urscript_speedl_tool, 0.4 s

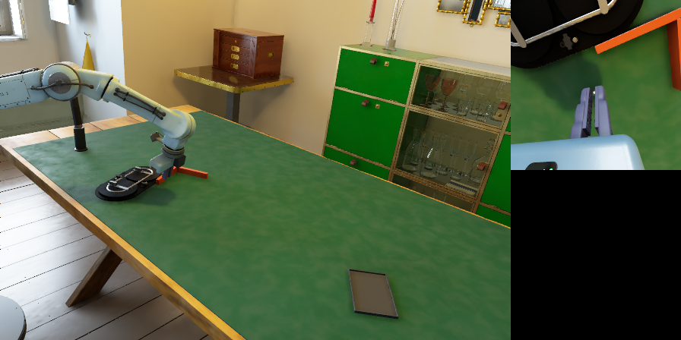R -238 576 1175, -22 95 22, 49 -8 87, 6. Base. Camera 640, 3 42 91, 100 -8 0

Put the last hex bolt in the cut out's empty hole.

speedl(in_tool([0.029, -0.015, 0.008, 0.10, -0.14, -0.66]), a=5)
rq_move(254)
set_base([0.000, 0.000, 0.000])
